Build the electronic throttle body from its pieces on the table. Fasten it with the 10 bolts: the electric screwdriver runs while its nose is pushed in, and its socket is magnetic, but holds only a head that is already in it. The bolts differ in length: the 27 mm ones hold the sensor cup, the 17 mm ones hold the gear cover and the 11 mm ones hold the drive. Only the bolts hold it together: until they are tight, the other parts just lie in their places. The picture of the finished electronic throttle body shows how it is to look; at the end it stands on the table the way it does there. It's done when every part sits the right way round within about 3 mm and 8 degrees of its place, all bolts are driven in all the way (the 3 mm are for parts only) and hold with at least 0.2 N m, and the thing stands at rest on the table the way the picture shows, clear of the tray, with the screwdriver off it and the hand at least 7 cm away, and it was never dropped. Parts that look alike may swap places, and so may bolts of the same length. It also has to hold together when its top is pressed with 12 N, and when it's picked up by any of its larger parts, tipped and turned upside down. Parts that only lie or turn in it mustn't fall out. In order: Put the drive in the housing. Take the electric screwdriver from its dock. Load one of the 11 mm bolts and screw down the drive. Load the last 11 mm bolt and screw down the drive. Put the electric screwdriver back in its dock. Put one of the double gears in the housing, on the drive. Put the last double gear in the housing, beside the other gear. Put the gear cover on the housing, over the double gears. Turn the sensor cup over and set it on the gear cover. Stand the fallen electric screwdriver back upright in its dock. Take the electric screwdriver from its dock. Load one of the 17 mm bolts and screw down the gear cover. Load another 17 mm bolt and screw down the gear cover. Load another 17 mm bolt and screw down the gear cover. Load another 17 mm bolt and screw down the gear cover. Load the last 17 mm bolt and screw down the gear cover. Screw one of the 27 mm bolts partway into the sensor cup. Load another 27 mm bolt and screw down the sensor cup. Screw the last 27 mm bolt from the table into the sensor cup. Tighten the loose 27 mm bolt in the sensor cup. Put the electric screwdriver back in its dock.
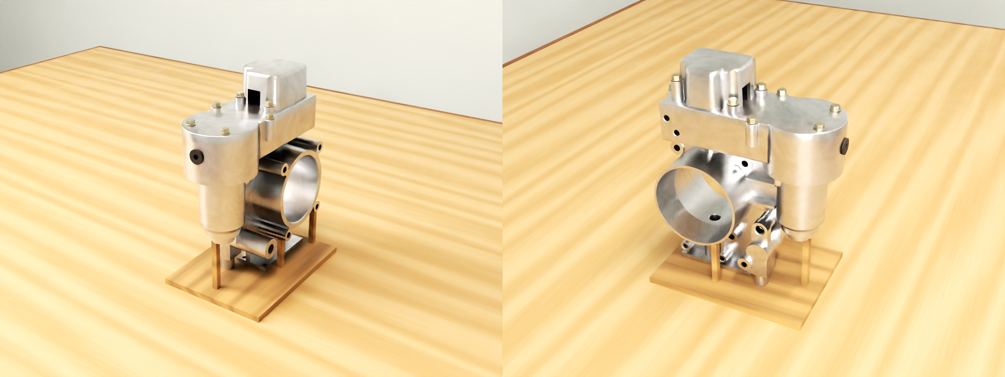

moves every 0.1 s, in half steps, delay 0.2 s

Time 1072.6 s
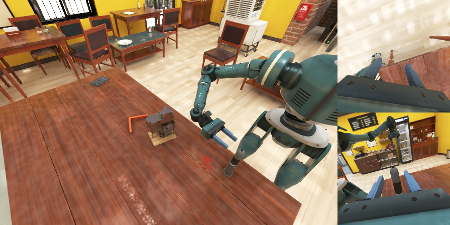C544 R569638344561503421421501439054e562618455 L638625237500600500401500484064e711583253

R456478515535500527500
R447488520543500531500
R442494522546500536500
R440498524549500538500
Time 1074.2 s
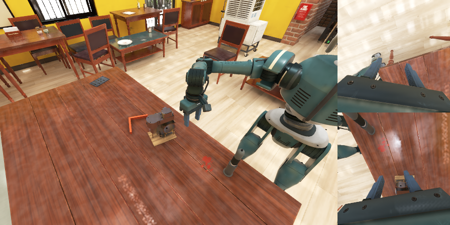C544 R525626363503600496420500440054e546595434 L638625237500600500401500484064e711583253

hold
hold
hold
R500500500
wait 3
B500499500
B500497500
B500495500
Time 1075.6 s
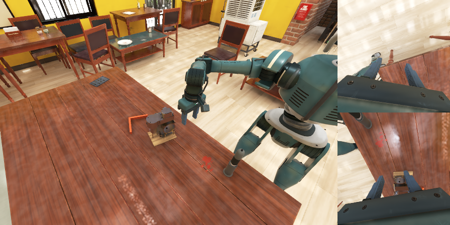C544 R523626365500600500420500440054e544594434 L637625239500600500401500484064e710583254

B500487500
B501485500
B501483500
B501481500
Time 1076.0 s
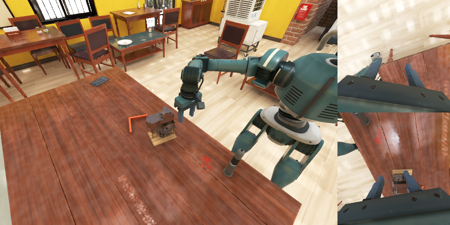C544 R519626369500600500420500440054e541594437 L633625242500600500401500484064e706583258

B501480500
B501479500
B501477500
B502475500
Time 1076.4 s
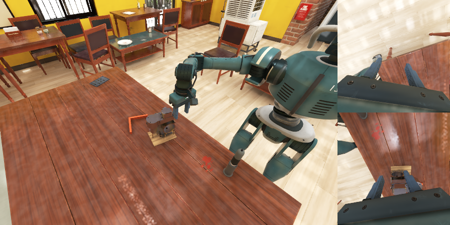C544 R514626374500600500420500440054e535594443 L628625248500600500401500484064e700583263

B502474500
B501473500
B501471500
B502470500
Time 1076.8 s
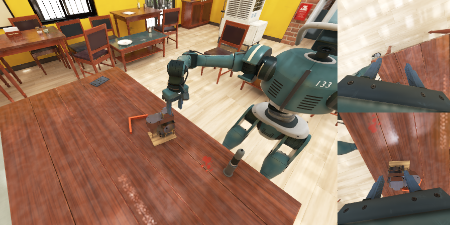C544 R506626382500600500420500440054e527594450 L620625255500600500401500484064e693583270

B502469499
B502468499
B502467500
B502466500
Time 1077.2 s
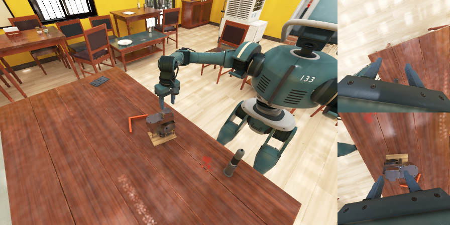C544 R497626391500600500420500440054e518594459 L611625264500600500401500484064e684583279

R500500500 B502465500
B502463500
B502463500
B502462500
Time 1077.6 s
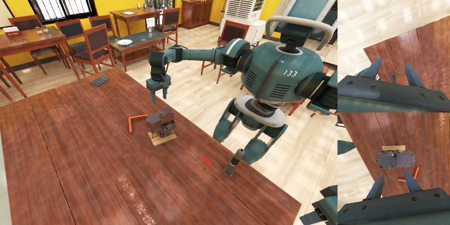C544 R487626401500600500420500440054e508594470 L600625274500600500401500484064e673583290

B502461500
B502461500
B502460500
B502460500
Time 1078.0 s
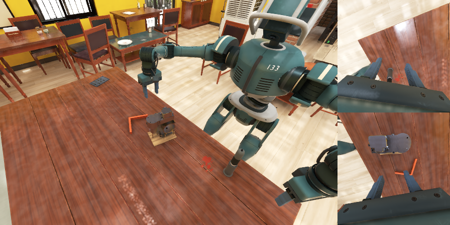C544 R475626413500600500420500440054e496594481 L589625286500600500401500484064e662583301

B502459500
B502459499
B502459499
B502459500
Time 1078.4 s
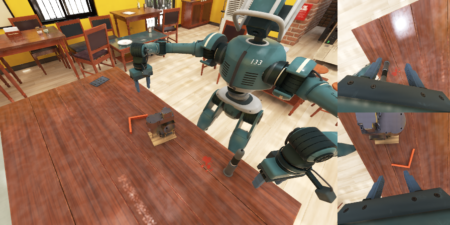C544 R463626425500600500420500440054e484594493 L577625298500600500401500484064e649583313

B503459500
B503458500
B502458500
B502458500
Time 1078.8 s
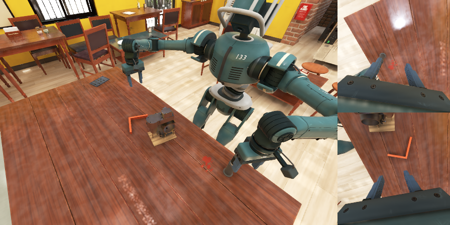C544 R450626438500600500420500440054e472594506 L564625311500600500401500484064e637583326

B502459500
B502459500
B502459500
B502460500
